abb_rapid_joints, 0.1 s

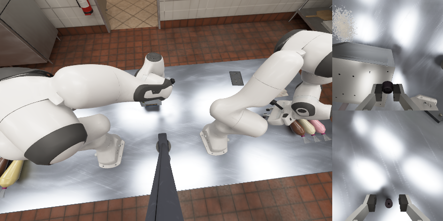R joints -36 30 -48 135 53 64 9, 152 -761 66, 38 39 -84, 71 -70 0, 38. L joints -24 -18 78 144 26 42 -46, 332 -1 199, 1 0 -100, -98 -18 -1, 17. Camera -102 -6 889, 39 -4 -92, -11 -99 0
T_ROB_R: MoveAbsJ [-36.4,29.7,-47.8,134.7,53.0,64.5,9.2], vmax, fine, tool0;
T_ROB_R: g_MoveTo 38.0;
T_ROB_L: MoveAbsJ [-23.6,-17.5,78.3,144.5,25.9,42.0,-45.6], vmax, fine, tool0;
T_ROB_L: g_MoveTo 17.5;

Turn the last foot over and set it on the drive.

T_ROB_R: MoveAbsJ [-36.8,30.3,-47.3,134.6,53.6,64.2,8.7], vmax, fine, tool0;
T_ROB_L: g_MoveTo 11.6;
